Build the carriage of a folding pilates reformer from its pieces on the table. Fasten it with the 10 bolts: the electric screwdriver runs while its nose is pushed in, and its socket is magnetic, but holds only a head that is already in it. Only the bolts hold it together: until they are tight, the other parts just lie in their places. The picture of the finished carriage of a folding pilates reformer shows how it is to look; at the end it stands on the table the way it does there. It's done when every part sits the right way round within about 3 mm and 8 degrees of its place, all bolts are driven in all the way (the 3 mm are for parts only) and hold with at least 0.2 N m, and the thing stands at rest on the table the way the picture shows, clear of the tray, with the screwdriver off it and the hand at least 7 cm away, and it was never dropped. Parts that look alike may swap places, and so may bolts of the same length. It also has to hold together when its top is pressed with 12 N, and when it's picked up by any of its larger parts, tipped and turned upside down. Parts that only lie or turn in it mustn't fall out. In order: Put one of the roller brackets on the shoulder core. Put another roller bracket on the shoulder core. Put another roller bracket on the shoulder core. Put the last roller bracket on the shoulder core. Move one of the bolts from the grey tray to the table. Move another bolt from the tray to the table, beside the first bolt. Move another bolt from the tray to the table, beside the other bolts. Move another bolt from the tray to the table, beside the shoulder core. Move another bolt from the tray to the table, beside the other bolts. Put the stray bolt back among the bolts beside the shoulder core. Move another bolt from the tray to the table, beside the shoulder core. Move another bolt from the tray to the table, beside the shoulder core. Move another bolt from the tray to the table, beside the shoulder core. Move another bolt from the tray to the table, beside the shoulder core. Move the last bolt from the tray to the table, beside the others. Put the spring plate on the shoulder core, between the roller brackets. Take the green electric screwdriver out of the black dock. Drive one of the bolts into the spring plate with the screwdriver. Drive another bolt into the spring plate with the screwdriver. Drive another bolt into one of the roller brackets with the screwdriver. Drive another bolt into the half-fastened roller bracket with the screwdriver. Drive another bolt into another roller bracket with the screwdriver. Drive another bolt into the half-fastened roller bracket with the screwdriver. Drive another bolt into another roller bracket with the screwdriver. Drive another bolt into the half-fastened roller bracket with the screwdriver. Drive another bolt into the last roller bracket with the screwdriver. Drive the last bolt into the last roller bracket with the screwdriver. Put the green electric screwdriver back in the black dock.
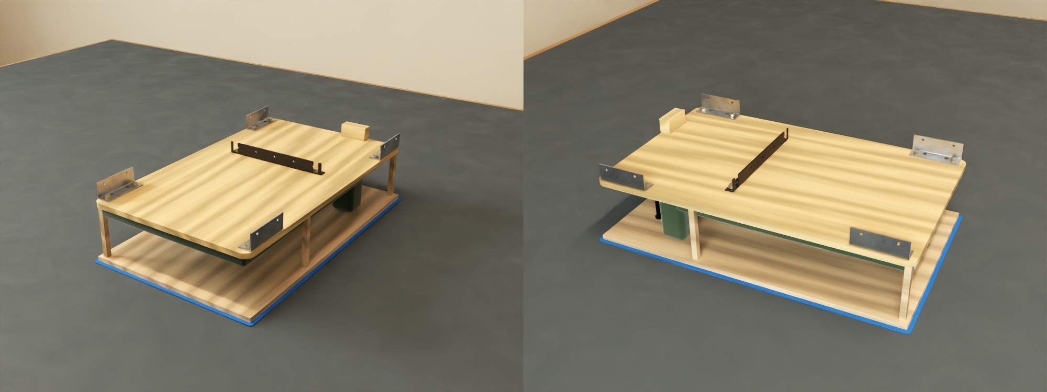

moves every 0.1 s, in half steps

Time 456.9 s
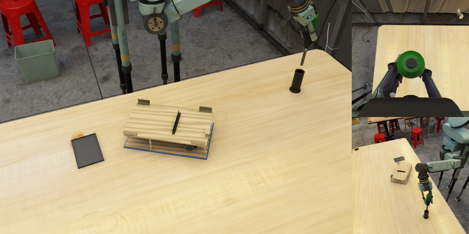C543 R622667548550585518534500406030e549639613

R498490498e502506498
R498488498
R498488498e505512495
R498486500
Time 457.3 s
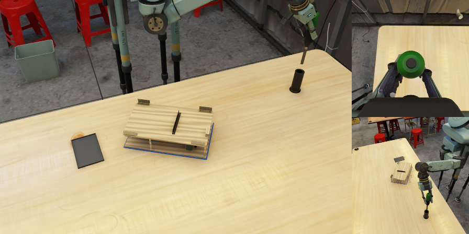C543 R621665548550585518534500406030e549640612

R500490500
R500492500
hold
hold
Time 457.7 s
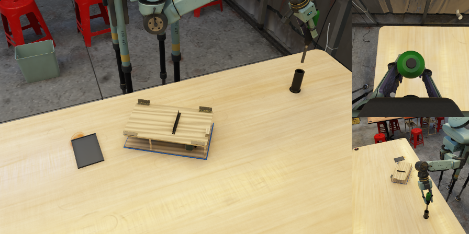C543 R621664547550585518534500406030e549640612

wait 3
B500498500
B499495500
B498490500
B498485500
